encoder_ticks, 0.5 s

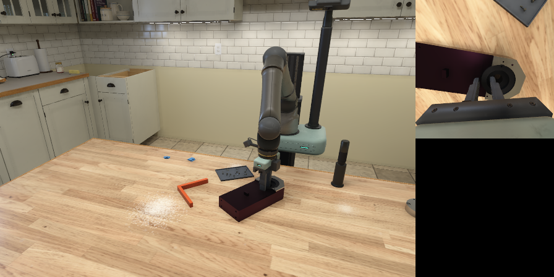R joints 11 44 15 86 -13 52 -62, 630 -10 57, 0 0 -100, -94 34 0, 24. Torso joints 431. Base. Camera 1518 95 608, -87 -32 -38, -34 94 -2
2169,2543,2214,3025,1901,2643,1338,24,431,0,0,2048

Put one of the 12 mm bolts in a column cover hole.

2170,2523,2207,3029,1914,2657,1368,24,431,0,0,2048
